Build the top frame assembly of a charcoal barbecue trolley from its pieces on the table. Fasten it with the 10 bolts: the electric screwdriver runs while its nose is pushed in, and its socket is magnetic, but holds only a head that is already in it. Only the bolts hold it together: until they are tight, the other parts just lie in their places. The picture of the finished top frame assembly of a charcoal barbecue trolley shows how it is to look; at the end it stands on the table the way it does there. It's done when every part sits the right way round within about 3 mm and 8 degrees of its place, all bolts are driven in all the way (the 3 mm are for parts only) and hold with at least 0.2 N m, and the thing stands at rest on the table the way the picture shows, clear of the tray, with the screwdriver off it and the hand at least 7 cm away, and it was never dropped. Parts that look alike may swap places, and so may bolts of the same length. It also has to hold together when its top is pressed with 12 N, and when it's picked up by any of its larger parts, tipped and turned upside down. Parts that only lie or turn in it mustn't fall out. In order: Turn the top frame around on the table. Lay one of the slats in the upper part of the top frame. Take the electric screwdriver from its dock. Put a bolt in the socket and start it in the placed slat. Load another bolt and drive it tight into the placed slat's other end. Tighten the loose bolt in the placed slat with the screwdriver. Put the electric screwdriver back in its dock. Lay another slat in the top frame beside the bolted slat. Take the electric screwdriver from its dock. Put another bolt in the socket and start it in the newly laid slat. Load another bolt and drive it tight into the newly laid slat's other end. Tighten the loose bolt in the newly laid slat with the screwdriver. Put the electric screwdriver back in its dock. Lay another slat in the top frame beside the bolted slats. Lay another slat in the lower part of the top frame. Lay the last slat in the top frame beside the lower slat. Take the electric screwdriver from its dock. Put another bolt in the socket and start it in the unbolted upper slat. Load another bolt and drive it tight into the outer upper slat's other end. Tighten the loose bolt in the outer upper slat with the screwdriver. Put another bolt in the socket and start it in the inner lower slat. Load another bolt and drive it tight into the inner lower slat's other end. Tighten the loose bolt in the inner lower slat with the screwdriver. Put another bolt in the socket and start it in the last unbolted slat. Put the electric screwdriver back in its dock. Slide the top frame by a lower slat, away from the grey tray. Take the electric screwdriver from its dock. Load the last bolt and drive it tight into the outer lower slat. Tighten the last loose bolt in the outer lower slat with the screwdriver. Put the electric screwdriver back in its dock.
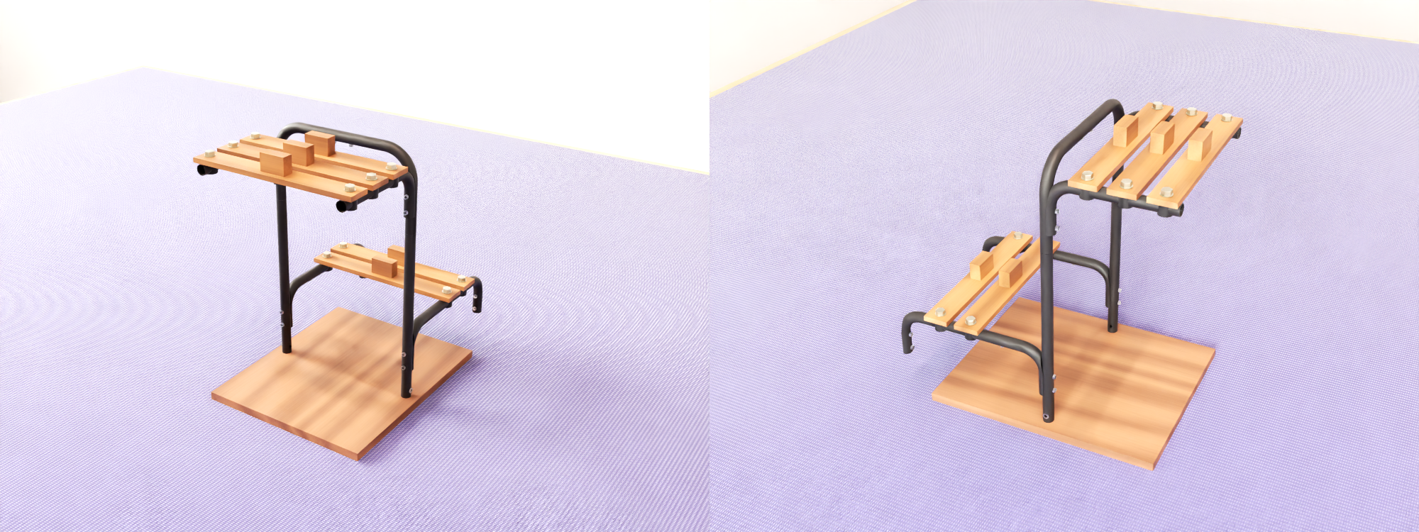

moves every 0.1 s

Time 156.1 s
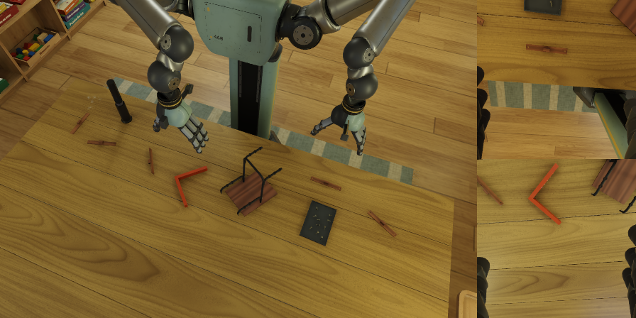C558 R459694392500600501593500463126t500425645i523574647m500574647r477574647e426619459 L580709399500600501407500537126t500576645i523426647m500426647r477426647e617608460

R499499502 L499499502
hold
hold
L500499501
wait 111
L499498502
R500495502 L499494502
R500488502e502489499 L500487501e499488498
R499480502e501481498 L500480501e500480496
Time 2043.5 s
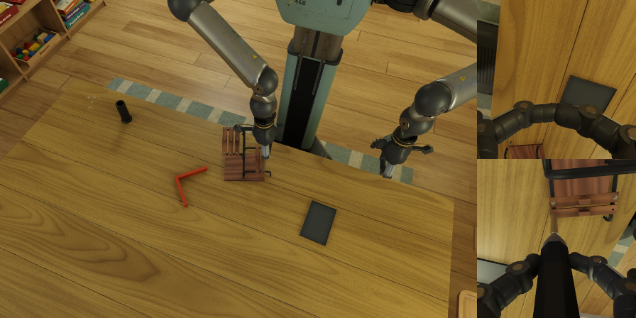C558 R525731405510600501502498600021t500478644i523577645m500517645r477578645e470623447 L613719378500600501481500402000t500506628i523410639m500495630r477420644e677631407

R500498503
R500498503
R500499503
R500500502
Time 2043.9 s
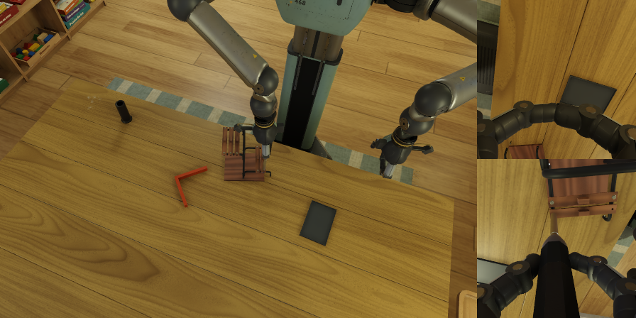C558 R526731405510600501502498600021t500478644i523577645m500517645r477578645e470623447 L613719378500600501481500402000t500506628i523410639m500495630r477420644e677631407

R500501502
R500501501
hold
hold
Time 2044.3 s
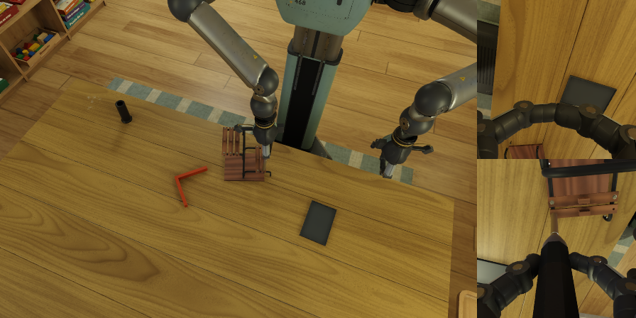C558 R526732405510600501502498600021t500478644i523577645m500517645r477578645e470623447 L613719378500600500481500402000t500506628i523410639m500495630r477420644e677631407

hold
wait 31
R499498502
R499496502
R499496501
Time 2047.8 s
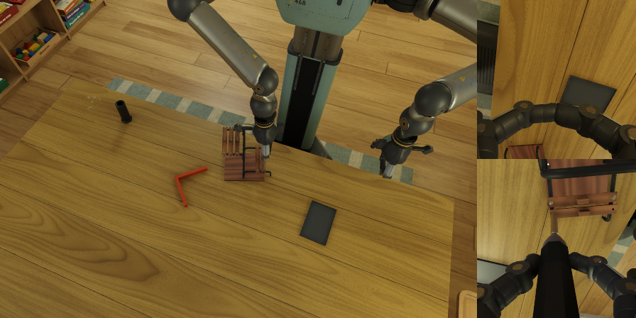C558 R526732405510600502502498600021t500478644i523577645m500517645r477578645e470623447 L613719378500600501481500402000t500506628i523410639m500495630r477420644e677631407

R500497499
R499499500
R499501501
hold
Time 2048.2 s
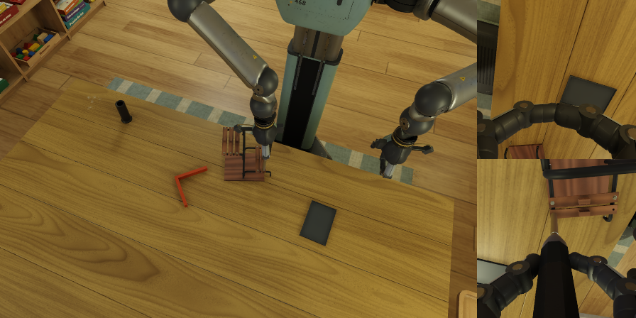C558 R525732405510600501502498600021t500478644i523577645m500517645r477578645e470623447 L613719378500600500481500402000t500506628i523410639m500495630r477420644e677631407

hold
hold
R500499501
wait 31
R499497502
R499496501
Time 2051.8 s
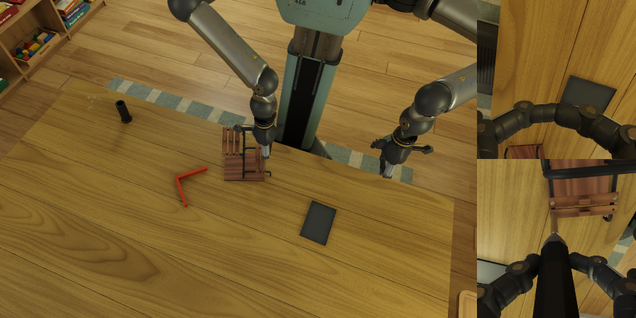C558 R525732405510600502502498600021t500478644i523577645m500517645r477578645e470623447 L613719378500600501481500402000t500506628i523410639m500495630r477420644e677631407

hold
R501498501
R501500501
R500501501
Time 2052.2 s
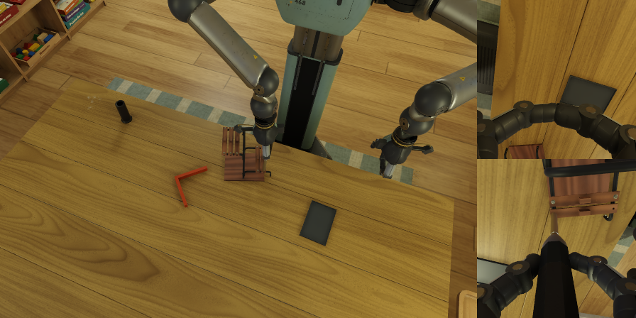C558 R526732405510600502502498600021t500478644i523577645m500517645r477578645e470623447 L613719378500600501481500402000t500506628i523410639m500495630r477420644e677631407

hold
R499499502
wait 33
R499498501
R499497501
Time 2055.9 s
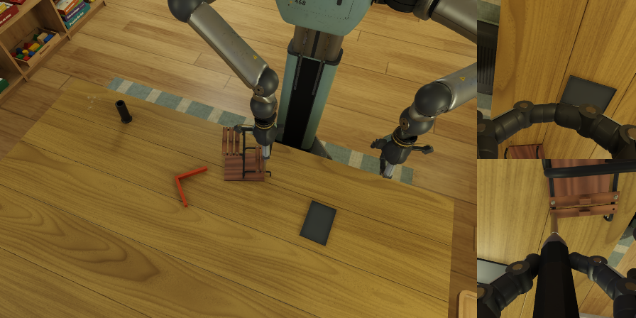C558 R526732405510600501502498600021t500478644i523577645m500517645r477578645e470623447 L613719378500600501481500402000t500506628i523410639m500495630r477420644e677631407

R499497502
hold
R500499502
R500500502
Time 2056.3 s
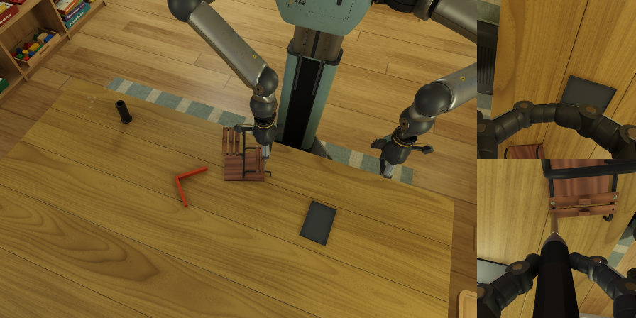C558 R525732405510600501502498600021t500478644i523577645m500517645r477578645e470623447 L613719378500600501481500402000t500506628i523410639m500495630r477420644e677631407

hold
R499500501
hold
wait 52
R500499502
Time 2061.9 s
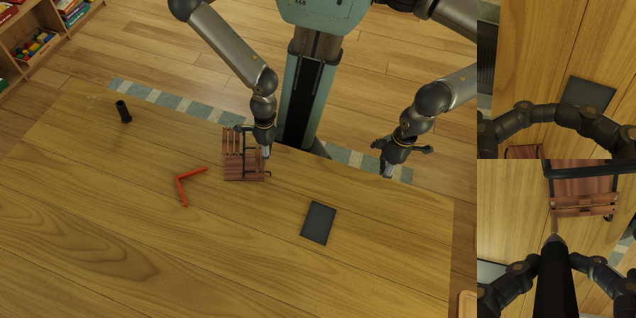C558 R525732405510599501502498600021t500478644i523577645m500517645r477578645e470624447 L613719378500600500481500402000t500506628i523410639m500495630r477420644e677631407

R500497502
R499496501
hold
hold
R500500501
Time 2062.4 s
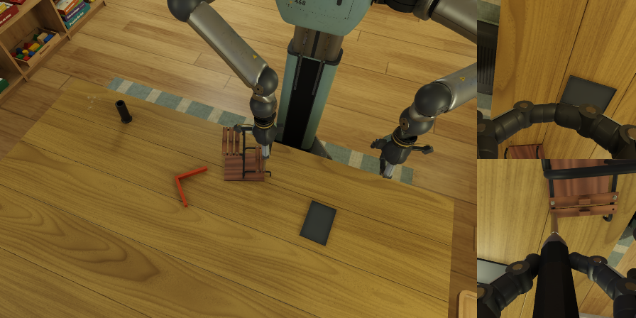C558 R525732405510600502502498600021t500478644i523577645m500517645r477578645e470623447 L613719378500600501481500402000t500506628i523410639m500495630r477420644e677631407

R500501501
hold
hold
hold
hold
hold
hold
hold
hold
hold
hold
hold
Rm500471486
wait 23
R500498501
R500497501
hold
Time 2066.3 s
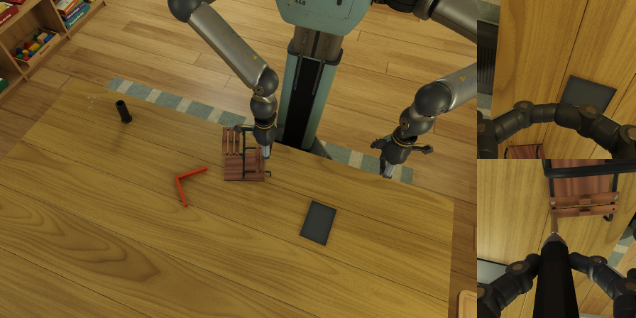C558 R526732405510600502502498600021t500478644i523577645m500517645r477578645e470623447 L613719378500600501481500402000t500506628i523410639m500495630r477420644e677631407

hold
R500499502
R500500502
hold
hold
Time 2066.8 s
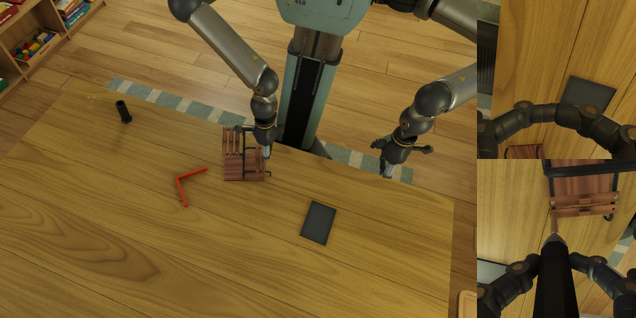C558 R526732405510600501502498600021t500478644i523577645m500517645r477578645e470624447 L613719378500600501481500402000t500506628i523410639m500495630r477420644e677631407

hold
hold
hold
hold
hold
hold
hold
hold
hold
hold
R500499501
R500500501
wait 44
R499501502
R499502502
R500503502
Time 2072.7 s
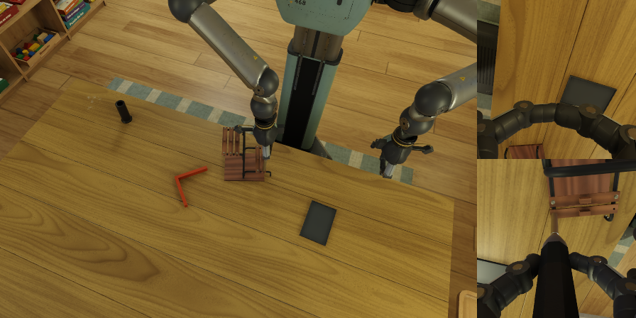C558 R526732405510600501502498600021t500478644i523577645m500517645r477578645e470624447 L613718378500600500481500402000t500506628i523410639m500495630r477420644e677631407

R500504501
R499504501
hold
R499503502
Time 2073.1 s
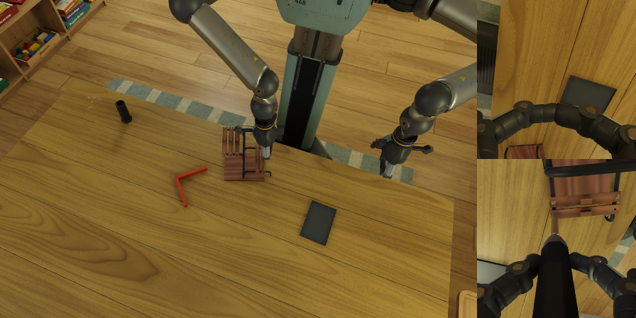C558 R526733404510600501502498600021t500479644i523577645m500518645r477578645e470624447 L613719378500600500481500402000t500506628i523410639m500495630r477420644e677631407

hold
hold
hold
hold
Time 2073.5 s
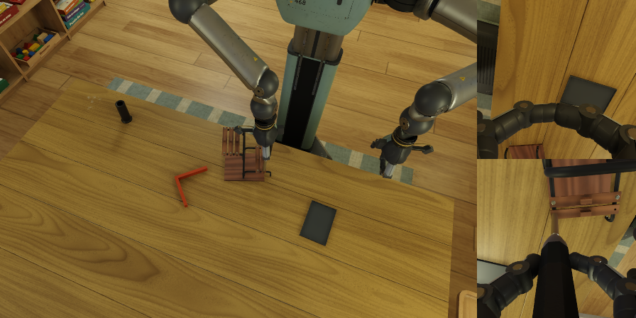C558 R526733404510600501502498600021t500479644i523577645m500518645r477578645e470624447 L613719378500600500481500402000t500506628i523410639m500495630r477420644e677631407

hold
hold
hold
hold
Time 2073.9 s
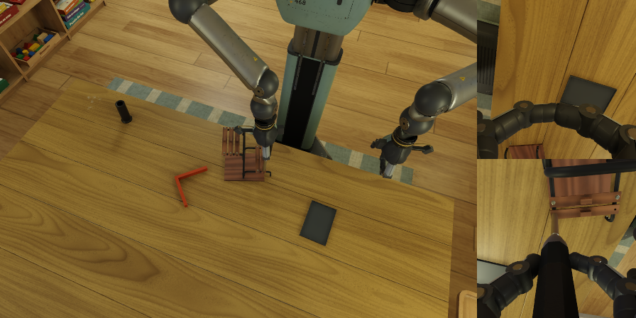C558 R526733404510600501502498600021t500479644i523577645m500518645r477578645e470624447 L613719378500600500481500402000t500506628i523410639m500495630r477420644e677631407

hold
hold
R499500502
R499499502
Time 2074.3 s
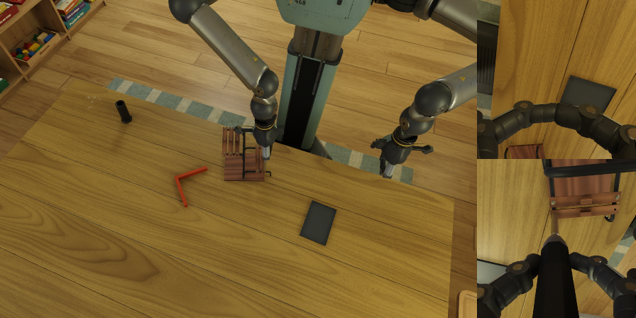C558 R526733405510600501502498600021t500479644i523577645m500517645r477578645e470624447 L613719378500600500481500402000t500506628i523410639m500495630r477420644e677631407

R499499501
hold
hold
hold
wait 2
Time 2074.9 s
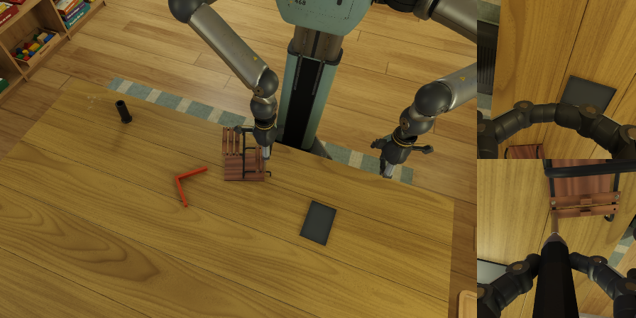C558 R526733404510599501502498600021t500479644i523577645m500517645r477578645e470624447 L613718378500600500481500402000t500506628i523410639m500495630r477420644e677631407

hold
hold
hold
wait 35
R500501506497500501500
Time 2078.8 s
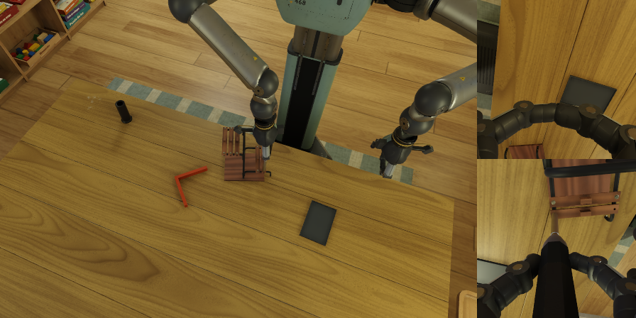C558 R526733404510599501502498600021t500479644i523577645m500517645r477578645e470624447 L613719378500600500481500402000t500506628i523410639m500495630r477420644e677631407

R502500512492500502500
R504500516489500503500
R504501516488500503500
R504502516488500503500
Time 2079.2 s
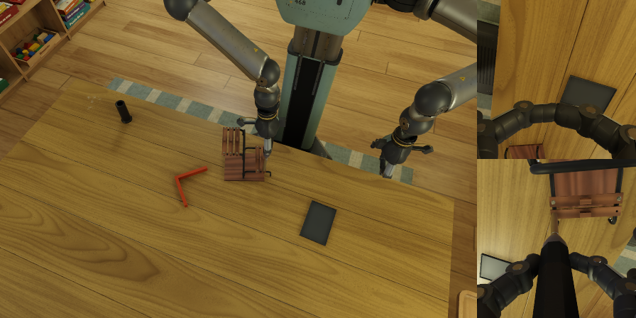C558 R527733409506599487502512599021t500478644i523577645m500517645r477578645e467624449 L613718378500600501481500402000t500506628i523410639m500495630r477420644e677631407

R504503515489500504500
R504503515489500504500e503501498
R503504516488499503500
R503505516488499503500
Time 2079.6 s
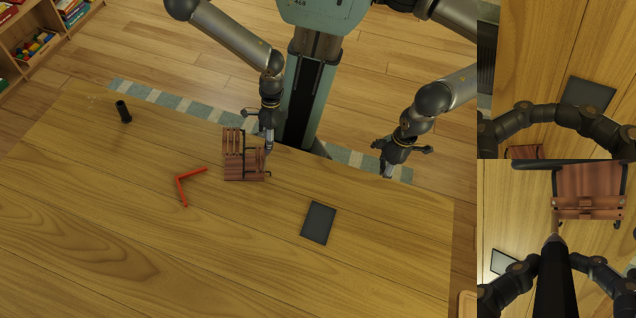C558 R529734415501596471501529596021t500478644i523577645m500517645r477578645e467624449 L613719378500600501481500402000t500506628i523410639m500495630r477420644e677631407

R503505516488500503500
R503503512492500503500
R502499507496500501500
R501494503
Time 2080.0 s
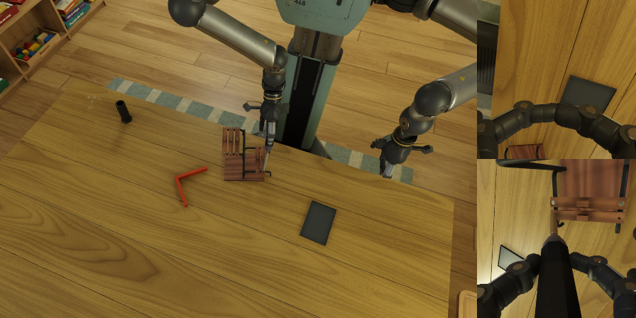C558 R530735419498591459499541591022t500479644i523577645m500518645r477578645e470627447 L613719378500600501481500402000t500506628i523410639m500495630r477420644e677631407

R500491503500500500500m500470485
R501485503501500500500
R503479503502501499500
R506471502504502498500e502476502
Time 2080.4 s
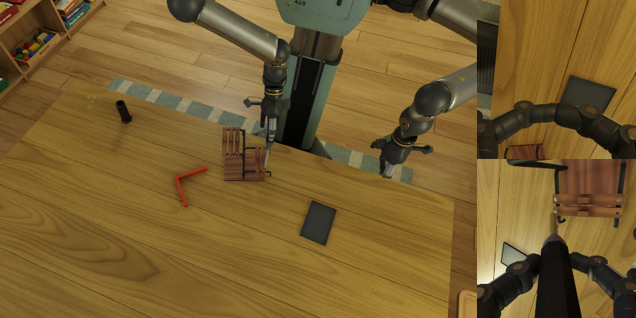C558 R531730420499592460500540592021t500479644i523577645m500518645r477578645e470623448 L613718378500600501481500402000t500506628i523410639m500495630r477420644e677631407

R511464501508503497500
R515459501510504495500
R517458502512504495500
R518456502512504495500
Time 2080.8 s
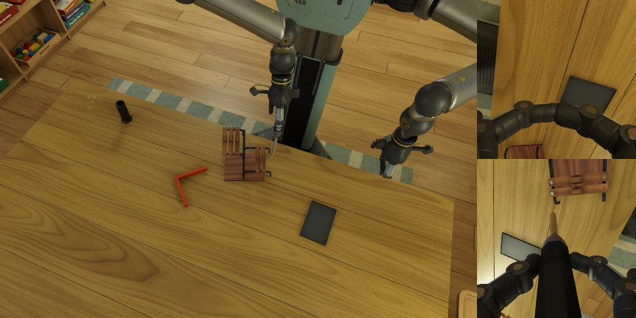C558 R537714420503596474507526596021t500479644i523577645m500518645r477578645e470610449 L613719378500600501481500402000t500506628i523410639m500495630r477420644e677631407

R519456502512505495500e506475505
R520456502513505495500
R520457502513504495500
R516464501511504496500
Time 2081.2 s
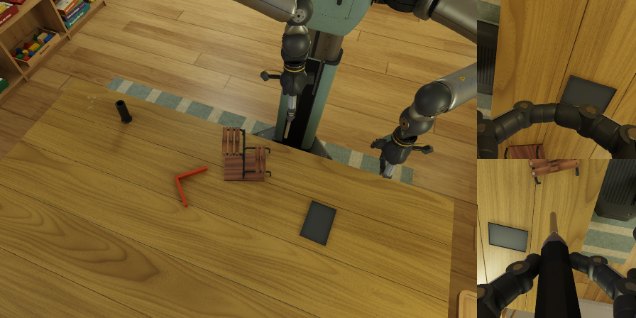C558 R545695421508599492515507599021t500479644i523577645m500518645r477578645e474601451 L613719378500600501481500402000t500506628i523410639m500495630r477420644e677631407

R511474502508503497500
R506484502505502498500
hold
R499499502
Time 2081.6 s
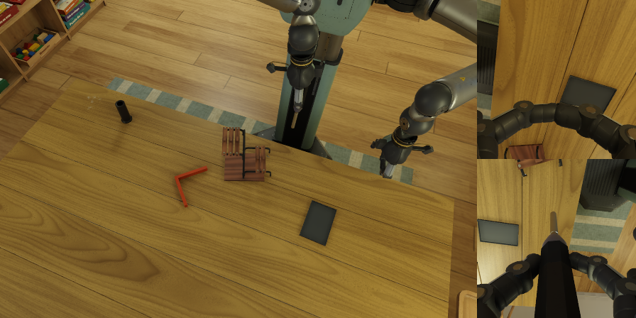C558 R548688421511599500518498598021t500479644i523577645m500518645r477578645e475598451 L613719378500600501481500402000t500506628i523410639m500495630r477420644e677631407

R499501502
hold
hold
hold
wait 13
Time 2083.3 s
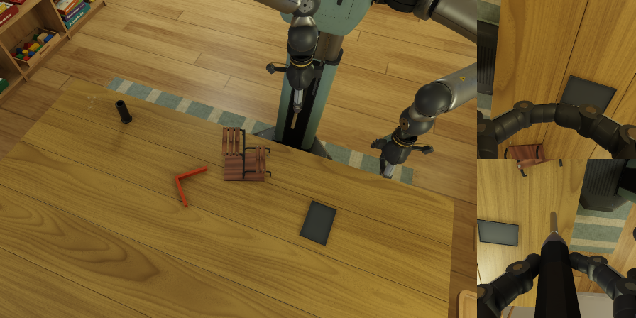C558 R548689422511599500518498598021t500479644i523577645m500518645r477578645e475599451 L613719378500600501481500402000t500506628i523410639m500495630r477420644e677631407

hold
hold
hold
hold
hold
hold
hold
hold
hold
hold
hold
hold
hold
hold
hold
hold
hold
hold
hold
hold
hold
hold
hold
hold
hold
hold
Rm500470484
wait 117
Rt500519493
hold
hold
Rm500470484
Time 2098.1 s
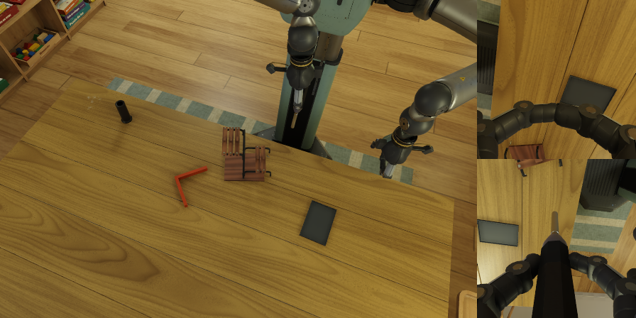C558 R548689422511599500518498598021t500478645i523577645m500517645r477578645e475599451 L613719378500600501481500402000t500506628i523410639m500495630r477420644e677631407

Rt500520492
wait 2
R497499502 L498500502m500504498r500499500
R492499504 L493501504
R483500505 L486504508500499501500i500499499r500498499e491496493
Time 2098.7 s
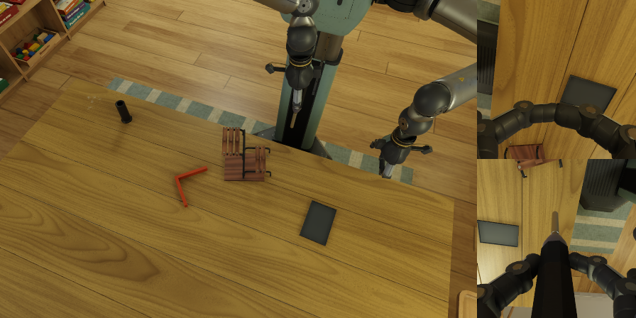C558 R547689422511599500518498598021t500478645i523577645m500517645r477578645e474599452 L612719378500600501481500402000t500506628i523410639m500495630r477419644e676631406

R472500507 L476507512t500501500i500495497m500501499r500492495e484492489
R462500510 L468511515500498502500t500503501i500492494m500498500r500486492e477489486
R454501512e466504529 L462513518500498502500t500506501i500493495m500494500r500487491e472492484
R451500512 L459513519500498502500t500504501i500494495m500496500r500487490
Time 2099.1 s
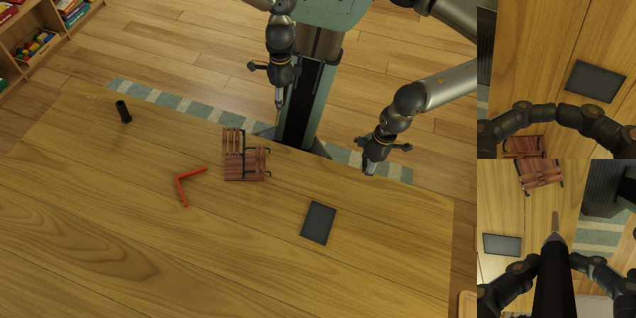C558 R532689425511599499518499598021t500478645i523577645m500517645r477578645e462598460 L599724383497600501483500401000t500509628i523404635m500493630r477407637e667627401

R450502513 L460516520500498502500t500505501i500495495m500495501r500491492
R451499511 L459514519500497503500t500503500i500494495e467508486
R452501512e472506537 L459516521501498503500t500505500m500495500r500497498
R450501513e476503540 L459517522501498503500t500502500m500498500e463512488
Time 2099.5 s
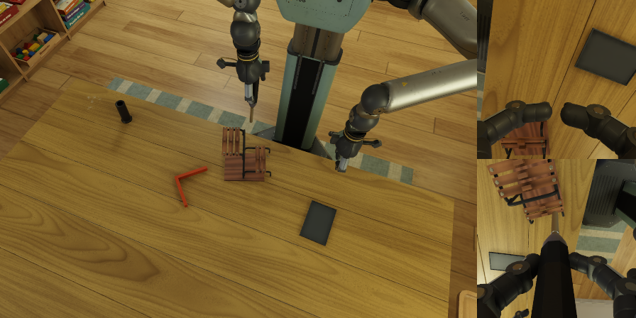C558 R511691429511599499518499598021t500478645i523577645m500517645r477578645e447601475 L581731392494600501487501401008t500513629i523397629m500488631r477397629e653632394

R450501514e481498540 L460516521500498503500t500504500m500496500
R450499514 L459514519500498503500t500502500m500498500
R452502516 L460517521500498502500t500504500m500496500
R453504516e484509535 L460517520500497502500t500502500m500498500
